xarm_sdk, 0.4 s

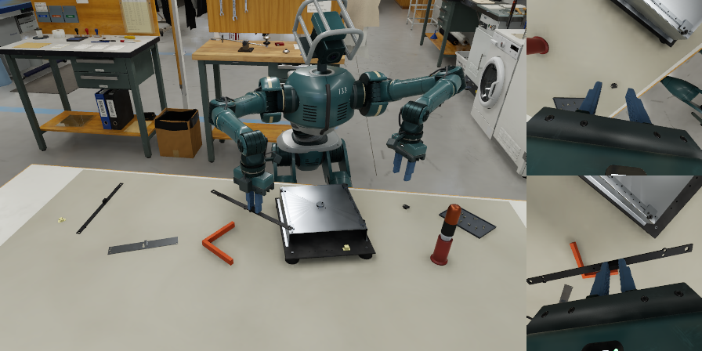R 590 -328 158, 0 1 -100, 70 71 0, 17. L 493 162 171, 0 -1 -100, -97 -26 0, 44. Base. Camera 1477 -397 822, -84 9 -53, 12 99 -2
right.set_servo_cartesian([589.7, -327.6, 158.2, 179.9, -0.3, 135.3])
right.set_gripper_position(133)
left.set_servo_cartesian([492.7, 161.7, 171.4, 179.8, -0.3, -75.1])
left.set_gripper_position(336)
base.move(0.0, 0.0, 0.0)

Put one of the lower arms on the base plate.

right.set_servo_cartesian([592.7, -286.8, 162.1, 179.9, -0.3, 105.7])
right.set_gripper_position(1)
left.set_servo_cartesian([492.7, 161.8, 171.5, 179.8, -0.3, -75.1])
